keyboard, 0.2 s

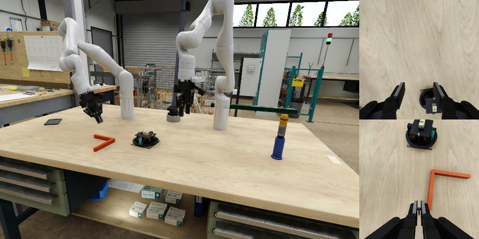R -421 309 997, 42 90 -10, -24 0 -97, 6. L 32 224 888, -1 100 0, -51 0 -86, 56. Camera 410, 1 29 96, 100 -3 0

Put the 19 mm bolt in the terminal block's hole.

R> d36 r8 s16 k1 q3 l6 x5 L> d41 r10 s8
